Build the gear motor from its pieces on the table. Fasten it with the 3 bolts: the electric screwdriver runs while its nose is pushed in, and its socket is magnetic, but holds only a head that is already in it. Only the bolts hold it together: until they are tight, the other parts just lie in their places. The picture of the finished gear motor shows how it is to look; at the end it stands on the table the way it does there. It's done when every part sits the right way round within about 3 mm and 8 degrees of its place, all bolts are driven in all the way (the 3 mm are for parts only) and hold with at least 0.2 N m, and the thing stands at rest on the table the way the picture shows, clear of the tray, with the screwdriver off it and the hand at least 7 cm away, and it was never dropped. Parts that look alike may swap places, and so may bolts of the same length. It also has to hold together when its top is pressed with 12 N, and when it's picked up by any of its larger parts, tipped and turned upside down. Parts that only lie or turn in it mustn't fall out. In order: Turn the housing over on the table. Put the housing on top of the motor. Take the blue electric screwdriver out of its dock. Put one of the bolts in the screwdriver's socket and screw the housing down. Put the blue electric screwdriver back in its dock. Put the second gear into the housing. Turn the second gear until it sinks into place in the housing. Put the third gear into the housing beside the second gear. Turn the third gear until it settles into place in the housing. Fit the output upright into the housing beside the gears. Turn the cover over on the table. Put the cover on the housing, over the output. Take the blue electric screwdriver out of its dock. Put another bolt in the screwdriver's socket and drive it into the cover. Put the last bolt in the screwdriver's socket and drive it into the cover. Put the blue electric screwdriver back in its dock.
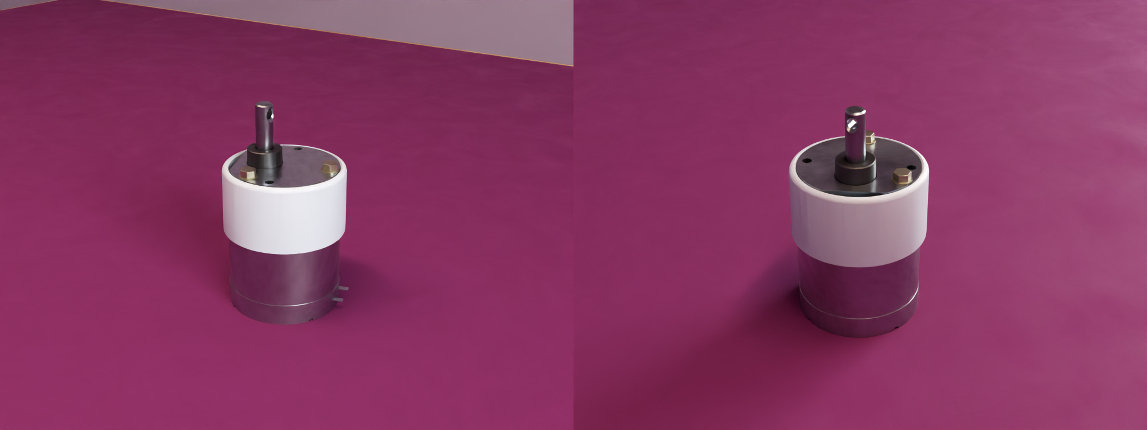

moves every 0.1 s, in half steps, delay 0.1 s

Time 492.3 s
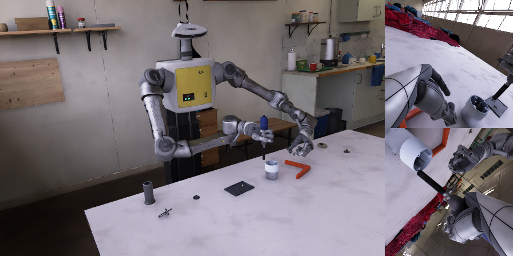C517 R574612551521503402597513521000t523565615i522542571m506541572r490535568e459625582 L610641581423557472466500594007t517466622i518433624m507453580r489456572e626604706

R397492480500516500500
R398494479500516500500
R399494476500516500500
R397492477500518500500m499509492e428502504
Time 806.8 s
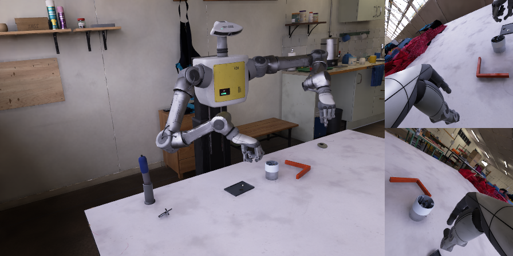C517 R558639557518598496594482473001t518538622i519564623m507547580r489543572e458626611 L660617619500600499505501600022t514476636i517422639m507453576r489457568e694548725

R474496487500480490500e477480493 L416522447t500499499i498501497m500500505
L413520446498502501500t500500499i499500498m500500502
L411522446499504498500i499507499m500499502r500500501
R498496501 L412520448t500502500i500498500e476552404
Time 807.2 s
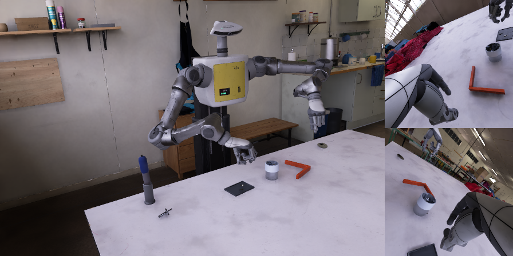C517 R553639554526597498596474489001t518538622i519564623m507547580r489543572e451621610 L642622607500600499507501600016t515472635i516427636m507453579r489457571e694561706

L413522449t500502500i500498500
L416522450498502501500t499504500i500497500
L416524450t500499500i500502500
L416522450498502501500t500493499i500507499m500500499r500500499
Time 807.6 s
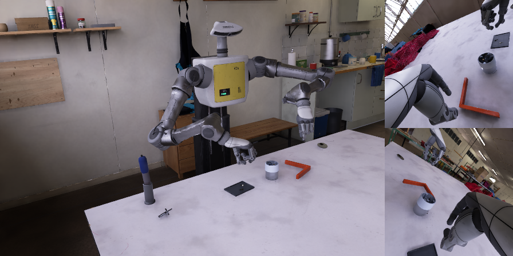C517 R552638554525597498596474488001t518538622i519564623m507547580r489543572e451621610 L624627596500600499508501600018t515473634i517425636m507453581r489457571e688571687

L415522448t502484496i502516496m500500497r500500497e448536413
L415522448499502498500t503473491i504526490m500500496
L416522450499504498500t502475491i504524490r500500497
L415520448t502476489i504522489m500500497r500500497
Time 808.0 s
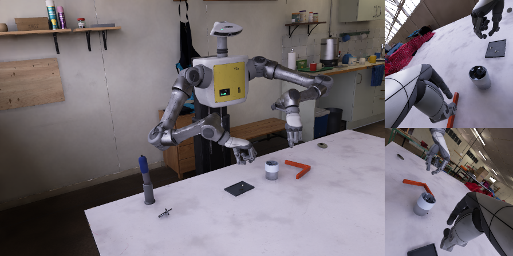C517 R552639554525597498596475488001t518538622i519564623m507547580r489543572e451621610 L607632585500600499510500600000t517459631i518441632m507453578r489457569e677579669

L418520453t501479490m500500497r500500497
L428516458t501480491i503518491m500500497r500500497e439518444
L442512467498502501500t501483493i503516493m500500497r500499497
L461508477t500486495i502513495m500500497r500499497
